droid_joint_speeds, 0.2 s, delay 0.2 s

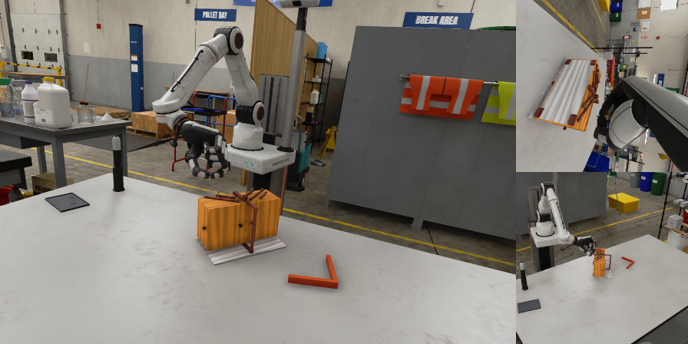R joints -3 30 106 -86 -81 10, 613 263 208, 52 58 -63, -72 69 4, 0, tips 24 55 154, 27 76 156, 9 62 101, -14 58 89, -30 56 81. Torso joints 532. Base. Camera 1247 837 503, -81 -51 -30, -56 82 10

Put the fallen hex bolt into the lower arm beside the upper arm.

[-0.35, 0.07, -0.29, -0.42, -0.26, 0.43, 1.00, 0.000, 0.000, 0.000, 0.000, 0.000, 0.000, 0.000, 0.000, 0.000, 0.000, 0.000, 0.000, 0.000, 0.000, 0.000, 0.000, 0.000, 0.000, 0.00]
